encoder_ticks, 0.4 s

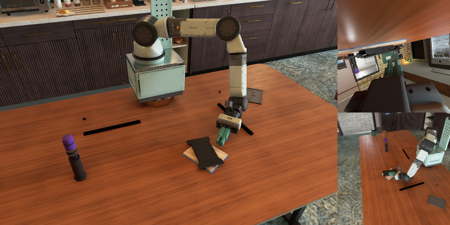R joints -56 79 -20 92 -70 59 -16, 492 114 823, 62 -73 -27, 76 65 1, 6. Camera 1099 -329 1505, -76 28 -59, 35 94 -1
1408,2943,1822,3092,1255,2715,1863,6

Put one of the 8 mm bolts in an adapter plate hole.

1410,2949,1823,3089,1255,2714,1866,0
